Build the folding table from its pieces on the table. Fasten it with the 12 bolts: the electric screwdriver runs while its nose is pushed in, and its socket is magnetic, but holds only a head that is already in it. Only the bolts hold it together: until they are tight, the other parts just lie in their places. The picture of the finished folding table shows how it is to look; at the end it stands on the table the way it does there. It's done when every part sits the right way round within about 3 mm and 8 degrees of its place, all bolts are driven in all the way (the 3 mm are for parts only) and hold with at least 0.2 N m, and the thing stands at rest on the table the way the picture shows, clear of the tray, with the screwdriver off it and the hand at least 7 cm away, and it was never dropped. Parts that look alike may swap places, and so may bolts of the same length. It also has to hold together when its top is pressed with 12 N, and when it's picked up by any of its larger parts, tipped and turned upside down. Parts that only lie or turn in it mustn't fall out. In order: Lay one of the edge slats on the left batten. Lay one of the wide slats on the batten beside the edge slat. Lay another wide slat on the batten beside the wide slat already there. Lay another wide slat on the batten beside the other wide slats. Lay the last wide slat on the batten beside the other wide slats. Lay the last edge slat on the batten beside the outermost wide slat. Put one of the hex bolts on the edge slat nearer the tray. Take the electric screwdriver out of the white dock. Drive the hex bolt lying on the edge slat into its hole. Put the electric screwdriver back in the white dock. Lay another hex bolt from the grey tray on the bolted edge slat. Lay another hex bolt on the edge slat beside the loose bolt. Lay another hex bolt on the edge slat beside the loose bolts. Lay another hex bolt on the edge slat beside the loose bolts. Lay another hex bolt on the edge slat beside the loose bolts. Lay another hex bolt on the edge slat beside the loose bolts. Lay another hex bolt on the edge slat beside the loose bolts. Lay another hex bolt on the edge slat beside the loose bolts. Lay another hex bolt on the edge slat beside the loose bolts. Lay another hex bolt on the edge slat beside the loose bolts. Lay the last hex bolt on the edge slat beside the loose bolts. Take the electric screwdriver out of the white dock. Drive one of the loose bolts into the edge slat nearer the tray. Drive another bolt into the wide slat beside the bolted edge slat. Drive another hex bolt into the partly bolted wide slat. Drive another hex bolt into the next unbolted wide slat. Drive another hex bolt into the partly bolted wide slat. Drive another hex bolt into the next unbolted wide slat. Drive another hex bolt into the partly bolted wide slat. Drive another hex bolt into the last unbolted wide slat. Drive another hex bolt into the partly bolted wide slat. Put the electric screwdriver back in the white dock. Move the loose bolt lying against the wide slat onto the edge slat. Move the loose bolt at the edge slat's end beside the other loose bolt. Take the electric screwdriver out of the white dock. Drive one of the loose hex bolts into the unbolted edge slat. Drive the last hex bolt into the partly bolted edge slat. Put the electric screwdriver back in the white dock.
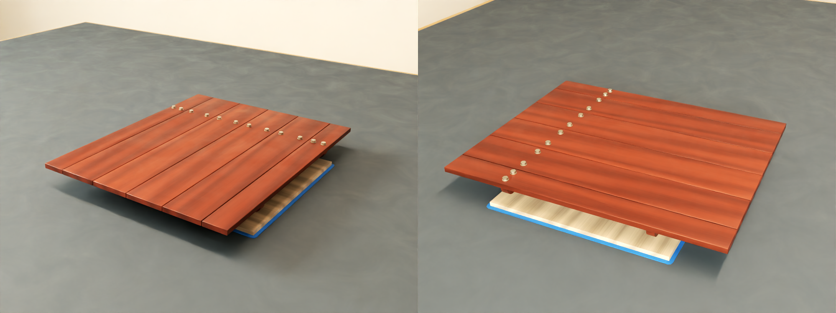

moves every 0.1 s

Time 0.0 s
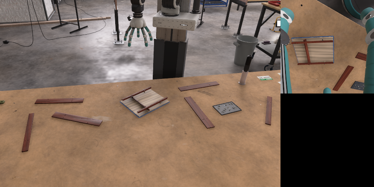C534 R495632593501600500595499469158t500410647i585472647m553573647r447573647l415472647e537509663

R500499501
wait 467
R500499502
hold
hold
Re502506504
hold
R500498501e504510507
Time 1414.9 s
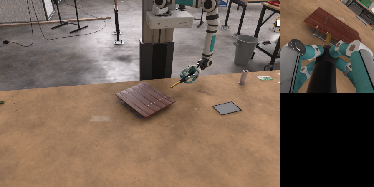C534 R575697580427520435443535574025t500477645i519492644m513513644r491518644l477497645e612582627

R494520497506498508500
R489514493
R490506493
R494500495i475510482l532505479
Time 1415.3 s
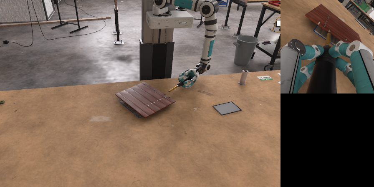C534 R571703577426519435441531575025t500477645i519492644m513513644r491518644l477497645e610590624

R497499499
hold
hold
Rl532506479
hold
hold
hold
hold
Rr515474479
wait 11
R498498500
R495498498
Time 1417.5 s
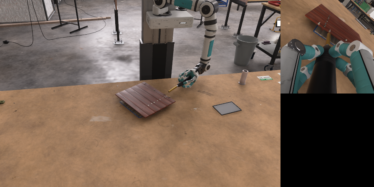C534 R571703577427519435441531575025t500477645i519492644m513514644r491518644l477496645e609589624

R492499496
R491500495
R491500494
R491500494
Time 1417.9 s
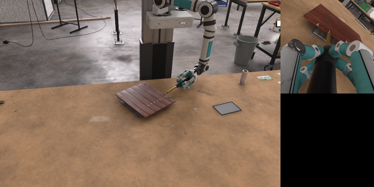C534 R568703575427519435442531575025t500477645i519492644m513514644r491518644l477496645e607590621

R492500495
R493499497
R495499498
R497499498
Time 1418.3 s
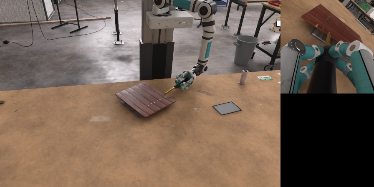C534 R565703573427519435442531575025t500477645i519492644m513514644r491518644l477496645e605590619

R497499498
R497499498
R497499499
R496500499
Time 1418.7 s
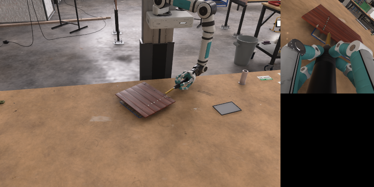C534 R565704572427519435441531575025t500477645i519492644m513514644r491518644l477496645e605590618

R496501499i475510483
R497502499
R497501499
R496501499
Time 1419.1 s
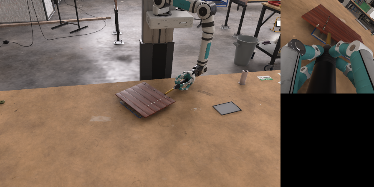C534 R564704572427518435441531575025t500477645i519492644m513514644r491518644l477496645e605591618

R495500498
R495500498
R495500498r514473479l532505478
R495501498
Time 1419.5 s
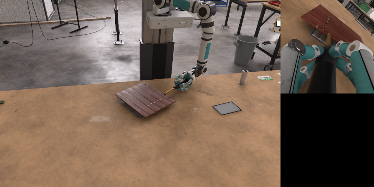C534 R564704571426518435441531575025t500477645i519492644m513513644r491518644l477496645e604592617

R495501498
hold
R496500500
R498499502
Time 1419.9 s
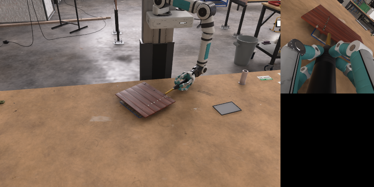C534 R564704571426518435441531575025t500477645i519492644m513513644r491518644l477496645e604592617

R500497503
R501496504
R502496504
R505496505
